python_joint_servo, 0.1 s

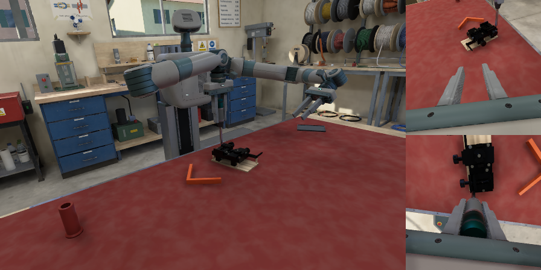R joints 92 30 -80 127 -82 97 -83, 451 -91 181, 0 0 -100, 0 -100 0, 34. L joints 73 50 -71 79 -47 79 -78, 641 216 168, -15 -82 -55, -98 18 0, 40. Torso joints 619. Base. Camera 1245 -705 481, -79 51 -35, 57 82 -7
right.servo_j([1.606, 0.527, -1.403, 2.212, -1.436, 1.695, -1.445])
right.gripper.move(0.034)
left.servo_j([1.278, 0.873, -1.237, 1.374, -0.821, 1.370, -1.356])
left.gripper.move(0.040)
torso.move(0.619)
base.move(0.000, 0.000, 0.000)

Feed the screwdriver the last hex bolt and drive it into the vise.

right.servo_j([1.609, 0.522, -1.407, 2.197, -1.432, 1.697, -1.454])
right.gripper.move(0.000)
left.servo_j([1.280, 0.873, -1.236, 1.374, -0.820, 1.371, -1.355])
